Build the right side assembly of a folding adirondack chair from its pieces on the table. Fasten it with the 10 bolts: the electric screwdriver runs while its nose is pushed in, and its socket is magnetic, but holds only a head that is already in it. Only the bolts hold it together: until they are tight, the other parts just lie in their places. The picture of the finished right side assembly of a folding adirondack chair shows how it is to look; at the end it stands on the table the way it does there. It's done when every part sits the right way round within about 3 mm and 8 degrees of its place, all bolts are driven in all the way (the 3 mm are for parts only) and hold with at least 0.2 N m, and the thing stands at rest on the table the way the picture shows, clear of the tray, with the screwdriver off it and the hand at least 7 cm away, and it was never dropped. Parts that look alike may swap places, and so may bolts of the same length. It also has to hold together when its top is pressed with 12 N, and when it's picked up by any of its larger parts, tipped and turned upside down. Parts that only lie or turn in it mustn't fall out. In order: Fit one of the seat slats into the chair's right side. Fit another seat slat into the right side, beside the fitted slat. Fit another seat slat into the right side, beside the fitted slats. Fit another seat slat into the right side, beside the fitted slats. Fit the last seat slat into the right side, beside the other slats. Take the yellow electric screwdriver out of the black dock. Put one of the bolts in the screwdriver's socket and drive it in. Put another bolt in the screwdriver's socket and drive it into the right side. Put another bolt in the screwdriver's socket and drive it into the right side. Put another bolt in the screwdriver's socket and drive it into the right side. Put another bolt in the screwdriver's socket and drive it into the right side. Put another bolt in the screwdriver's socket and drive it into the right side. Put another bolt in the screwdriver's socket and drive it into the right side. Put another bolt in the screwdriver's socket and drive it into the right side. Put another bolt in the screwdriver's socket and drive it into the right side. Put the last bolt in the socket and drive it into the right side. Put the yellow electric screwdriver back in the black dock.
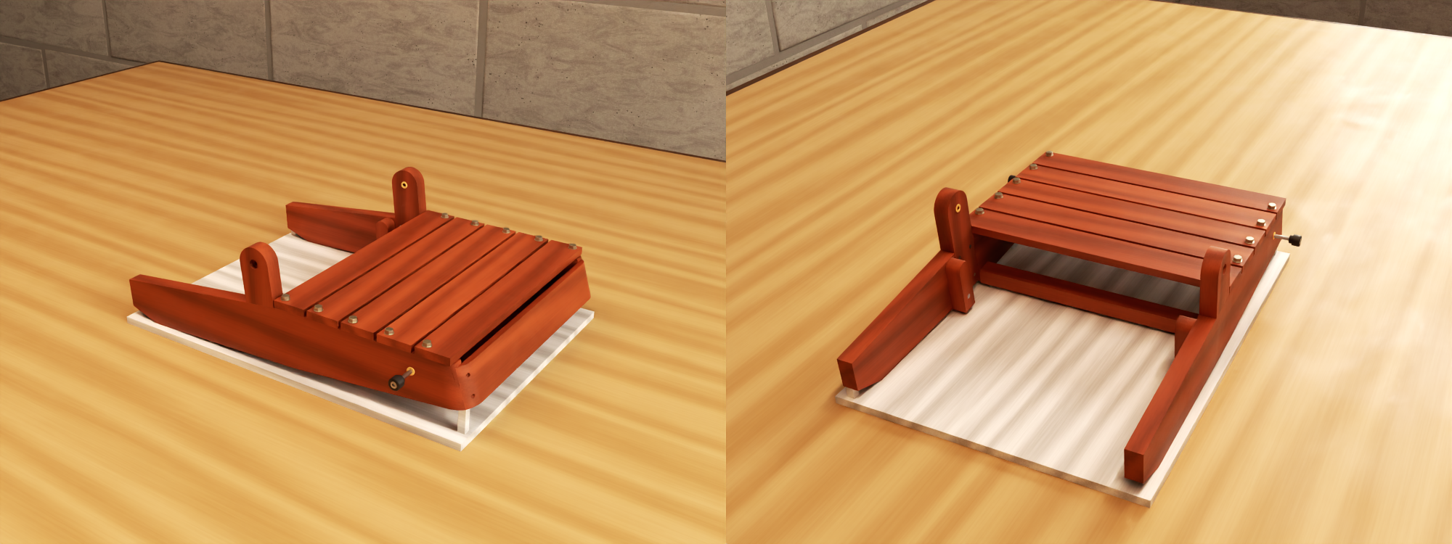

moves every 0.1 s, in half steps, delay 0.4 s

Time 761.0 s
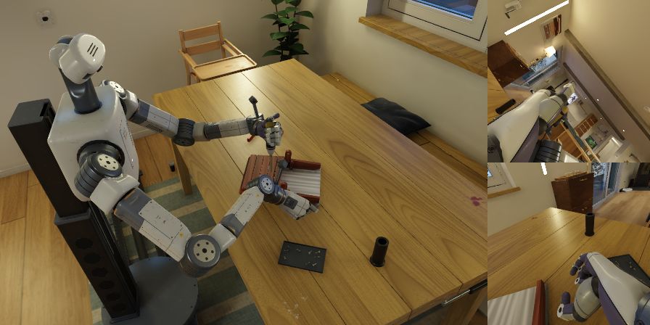C539 R538741479537575556574512434021t516522607i517573608m506543574r490540566l479539560e455702400 L501674496462476411409525533000t567405579i522450588m505454583r489458579l471454575e422715568

R501504435483532519500 L441456453500512500500
R503504435483532519500 L456466465500510500500
R503506437483532519500 L472476476
R503506437483532519500 L484486487502504498500
